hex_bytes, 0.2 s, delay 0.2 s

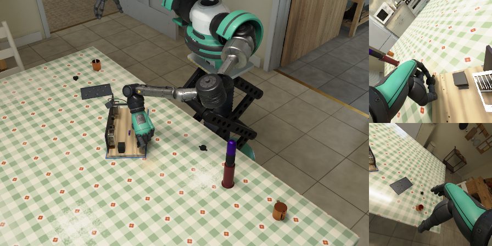R -364 751 1752, 0 100 0, -83 0 -56, 96, tips 15 -12 123, 21 106 124, 4 106 125, -13 107 122, -28 104 102. L -180 1030 1118, 0 100 0, -39 0 92, 11, tips 17 -28 106, 18 -65 108, 6 -45 63, -10 -43 56, -22 -42 51. Base. Camera 1069, 0 63 77, 100 1 0

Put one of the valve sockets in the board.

80080080080080080000080080080080080080080080080080080080080080080085484A82F800802628FFF800800800800800800800800800800800800800800800800800800
